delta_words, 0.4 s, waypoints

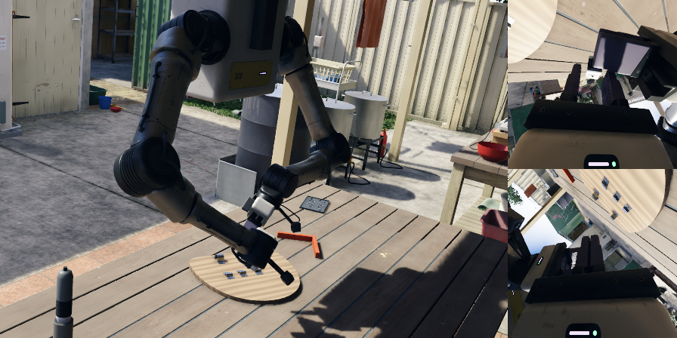R 91 633 1322, 5 45 89, -44 81 -38, 1. L 58 611 1343, -43 82 -39, -4 -45 -89, 36. Base. Camera 801, 4 30 95, 99 -13 0

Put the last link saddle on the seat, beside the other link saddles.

R right 0 close 1 L right 0 cw 1 close 36 B500500500
